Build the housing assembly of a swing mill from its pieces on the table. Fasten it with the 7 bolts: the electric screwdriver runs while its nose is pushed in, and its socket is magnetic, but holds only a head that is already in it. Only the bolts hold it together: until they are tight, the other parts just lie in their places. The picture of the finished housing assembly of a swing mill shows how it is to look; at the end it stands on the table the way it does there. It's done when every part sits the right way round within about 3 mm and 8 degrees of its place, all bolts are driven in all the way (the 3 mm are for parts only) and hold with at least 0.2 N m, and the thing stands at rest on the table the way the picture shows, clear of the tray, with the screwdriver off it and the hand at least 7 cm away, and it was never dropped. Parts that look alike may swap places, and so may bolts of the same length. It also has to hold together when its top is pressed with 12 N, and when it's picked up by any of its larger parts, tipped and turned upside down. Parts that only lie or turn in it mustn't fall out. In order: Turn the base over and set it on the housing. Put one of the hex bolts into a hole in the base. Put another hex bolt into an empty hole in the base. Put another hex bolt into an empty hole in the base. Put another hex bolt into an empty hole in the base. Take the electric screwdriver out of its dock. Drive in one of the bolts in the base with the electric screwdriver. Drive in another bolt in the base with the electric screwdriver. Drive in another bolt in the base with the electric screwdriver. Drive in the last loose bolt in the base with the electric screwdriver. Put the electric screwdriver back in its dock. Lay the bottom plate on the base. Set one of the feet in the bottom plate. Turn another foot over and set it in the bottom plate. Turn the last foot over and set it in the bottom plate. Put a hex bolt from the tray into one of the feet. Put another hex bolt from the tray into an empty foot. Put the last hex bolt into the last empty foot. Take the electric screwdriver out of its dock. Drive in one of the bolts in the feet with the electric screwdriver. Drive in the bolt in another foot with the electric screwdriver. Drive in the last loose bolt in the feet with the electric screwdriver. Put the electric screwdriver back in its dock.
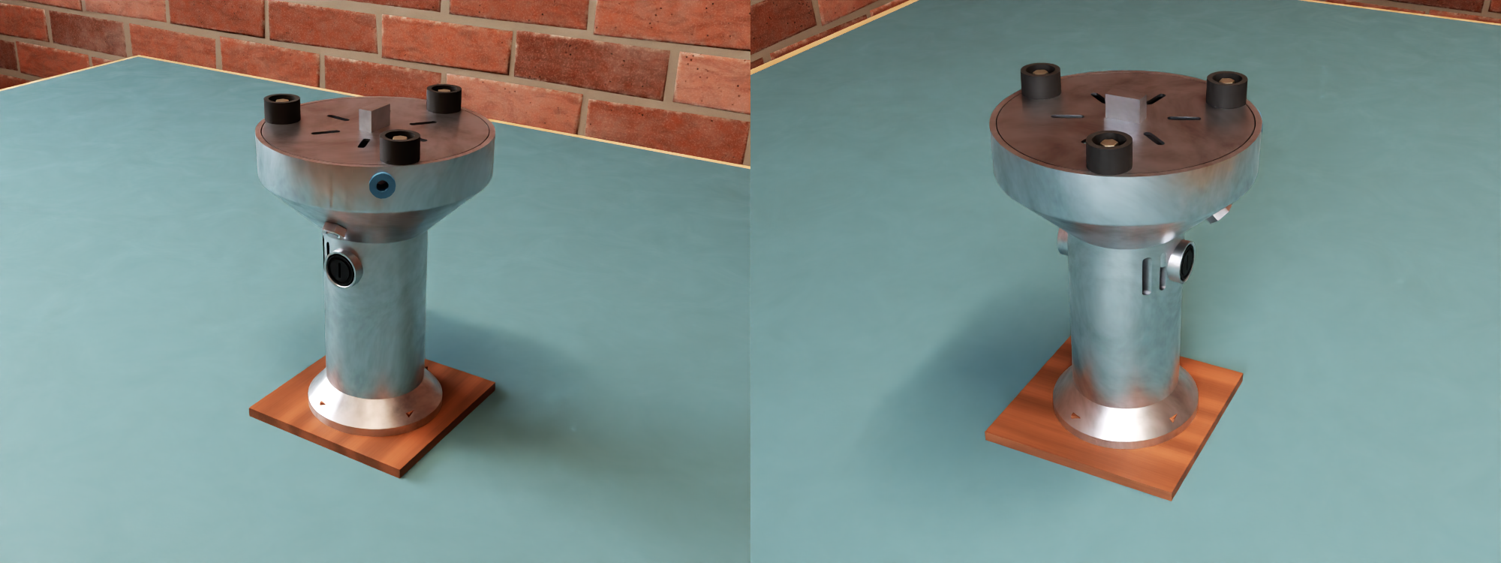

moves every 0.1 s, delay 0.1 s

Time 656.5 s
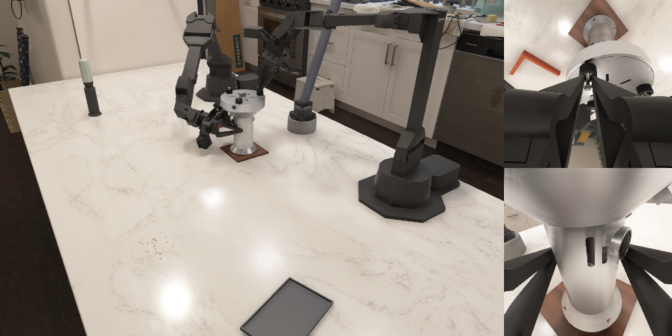C530 R500620524592516464464500407060 L507591527459591507471495404008

L499495504
L499496503502500501500
L498498502
L498498501501501502500
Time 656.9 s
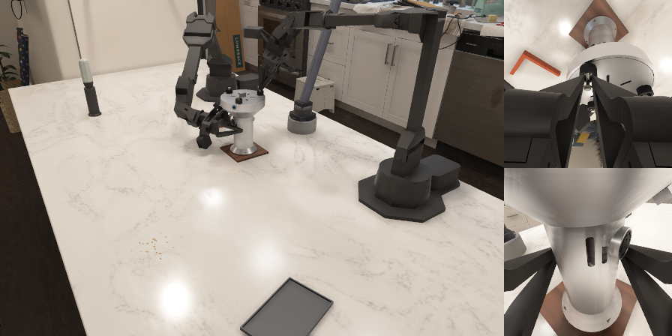C530 R500620524592516464464500407060 L507591527459591508472495404008

L498499499500501502500
hold
L500498499500500501500
hold
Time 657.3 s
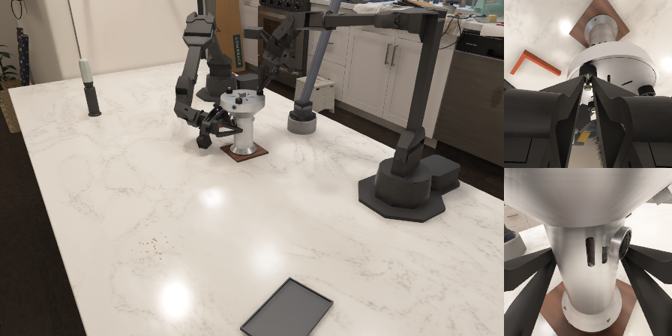C530 R500620524592516464464500407060 L507591527459591508471495404008

L501497500501500500500
hold
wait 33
L500495500501500501521
L500492500
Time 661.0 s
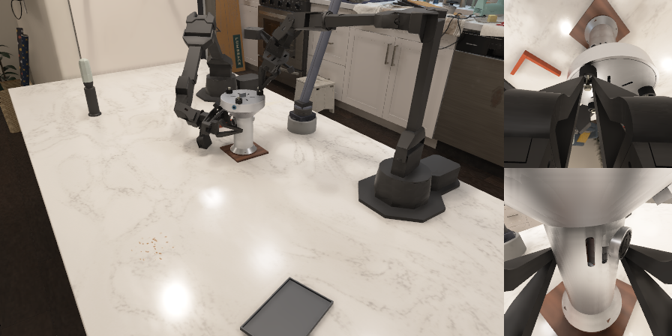C530 R500620524592516464464500407060 L507592527459591508471496404008

L500490501502500502500
hold
L499490501
hold
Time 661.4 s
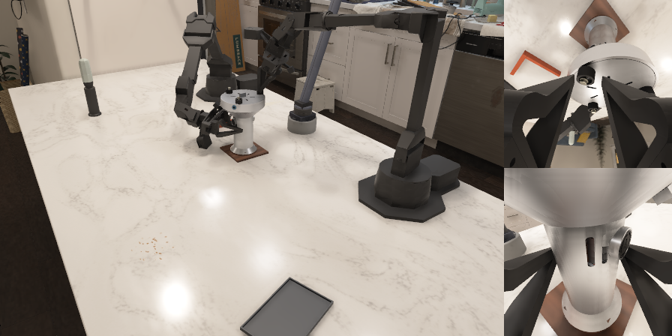C530 R500620524592516464464500407060 L507592527459591508471496404029

hold
hold
hold
hold
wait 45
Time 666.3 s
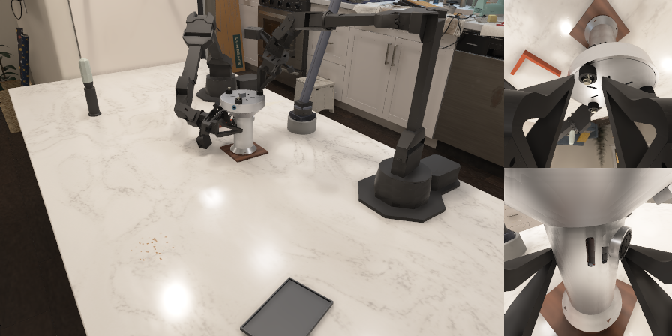C530 R500620524592516464464500407060 L507591527459591508471496404029

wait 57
R500505501
R500496500499500501500 L499488501
R500486498497500500514 L499484501
R500482497 L500473501503500503500
R499482497 L500461500504500504504
R497478498496500500500 L500451499506500506500
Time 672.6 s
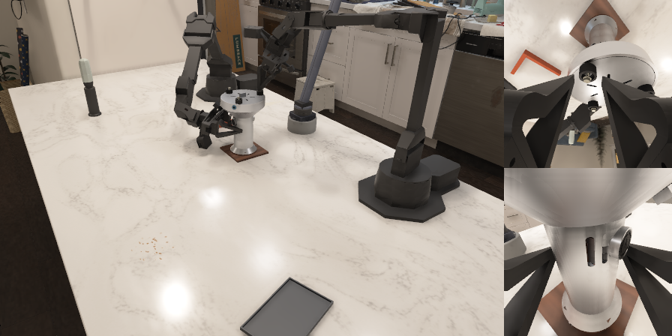C530 R500620524592516464464500407066 L507590527459591508471496404029

R492474500495500500500 L500442497508500509508
R482471504494500500500 L500436492511498511500
R470469508 L499434485513496511505
R461465511 L500443478518491504500
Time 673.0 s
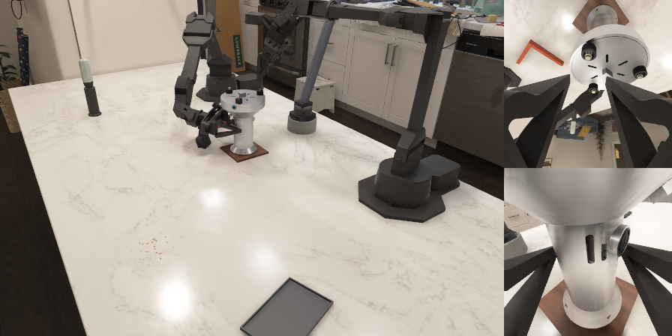C530 R498620525592516464464501407066 L507580527456589512472499404038

R458462513 L501457474524486495505
R461455513494500501500 L503477474531482484500
R466449512494501502500 L504494477535479476505
R473441511492501503500 L504510481537478470500
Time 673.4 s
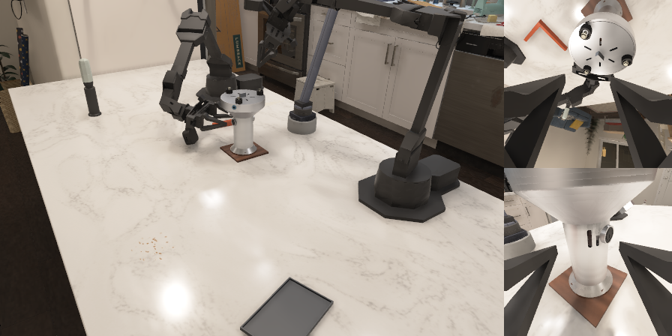C530 R487615528592516464464500407066 L507571521458587524484519403048

R479435510489502503500 L503520485538478467504
R481431513487503504500 L502521489539477466500
R480431516487505504500 L500520491539477466505
R476434520488507504500 L499518492540477466500
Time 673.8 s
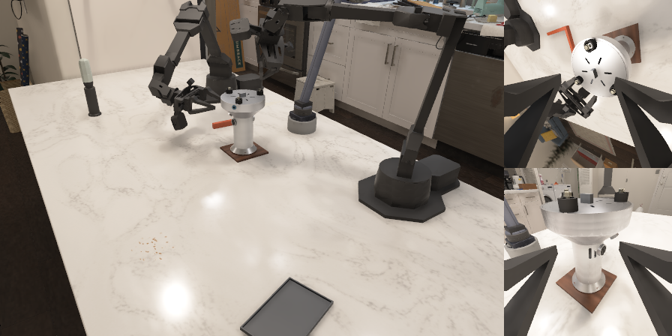C530 R479603531591516462462494408066 L508576516479584551519554418057

R471438524489509504500 L499516493540477467504
R466443527491511503500 L498514493540476468500
R462448529492513503497 L497513494540476468500
R460453531498515499500 L496513494540475468500
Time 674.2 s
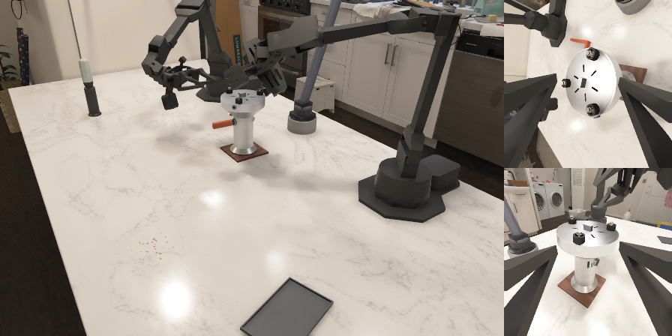C530 R469587538586515452454485413066 L508583514491558581562567459066

R460458531506516495500 L495514494540475469500
R461464530515517488500 L493514493539474469500
R464469528522517483500 L492515492538473469500
R466474527525517479500 L491519491535474470500
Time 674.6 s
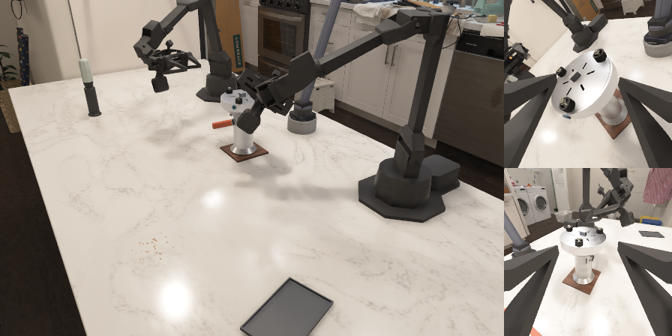C530 R457579546578515440439500421063 L506589513481526595588548504066

R469476526526516477500 L491526491530476472500
R470478527526516476500 L491535494521482475500
R471479527526516475500 L492544497513489478500
R471481528525517474500 L492547502506495482500
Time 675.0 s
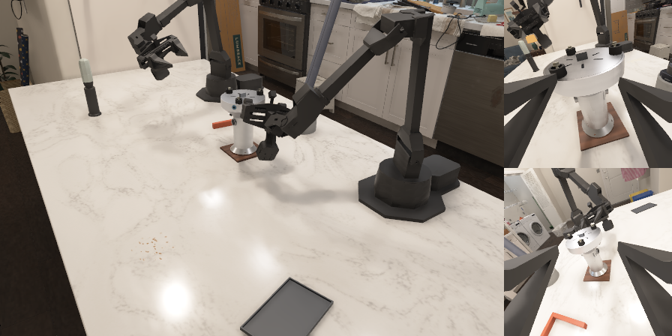C530 R446576553571516431432542440063 L504597510463506593592514536066

R471481527524517474497 L491545506503500486500
R470482527523517473500 L492535507502501490500
R470482527523517473500 L493522506
R470483527522517472500 L495509504501501498500
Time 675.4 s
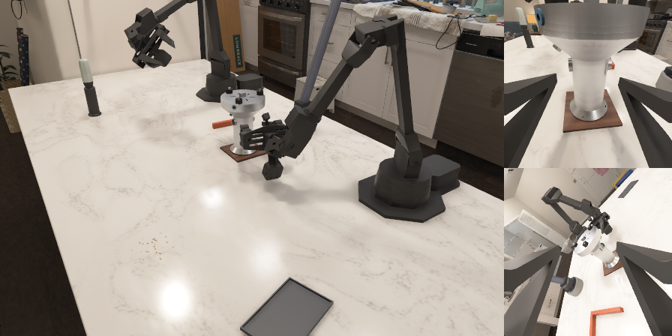C530 R436574560562517424443577470060 L502612511463510592593498537066

R471484526521517471500
R471485526520517471500
R472486525520517470503
R472486525519517470500
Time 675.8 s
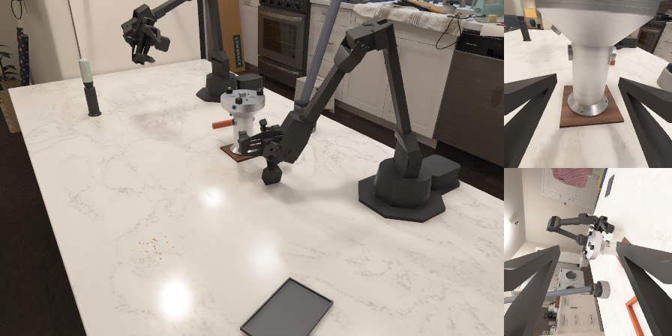C530 R427572566555518418467594499060 L501614512463510592593496537066

R473487525518518469500
R472486525517518470495
R471485525516517470500
R468489524516517468500
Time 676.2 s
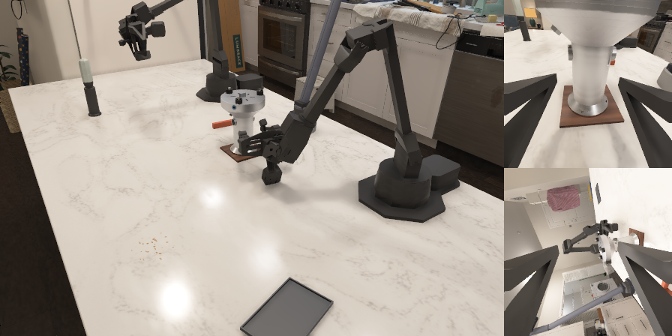C530 R416572574544519412511596527059 L501614512463510592593496537066

R465494522516517466500
R464497522515517465500
R464499522514517465500
R465499523513517465500
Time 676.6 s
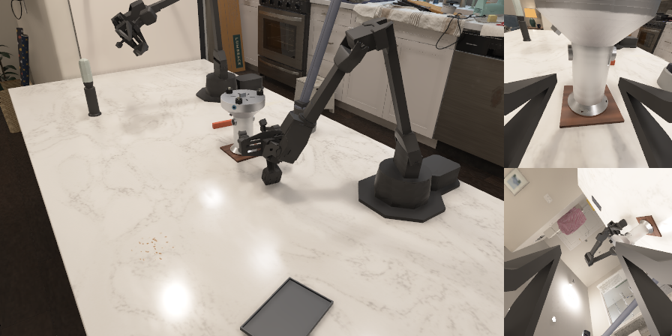C530 R406572581535521409553576538058 L501614512463510592593496537066

R465498523512517465500
R465498523512516464500
R465498524511516464500
R463499525509516468500
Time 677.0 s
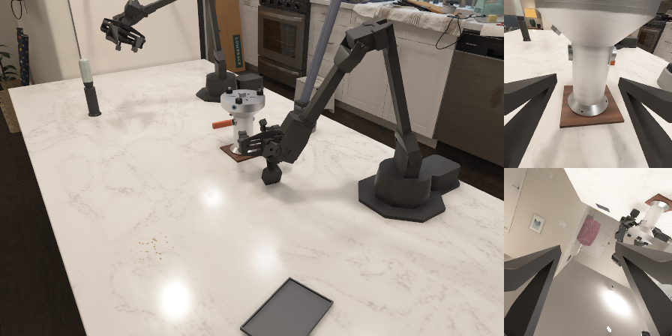C530 R397573587528522406581546535058 L501614512463510592593496537066

R461500527507516473500
R457502530504515482500
R454504533502513490500
R451506534500512496500
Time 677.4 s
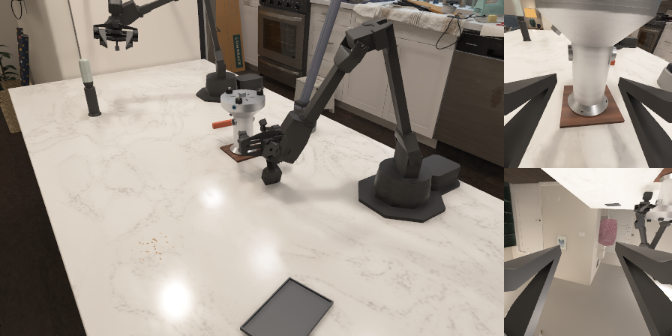C530 R384575596518523404597511521058 L501614512463510592593496537066

R450507534500511499500
R450509534500510500500
R451511533499509501500
R453516531499508500500
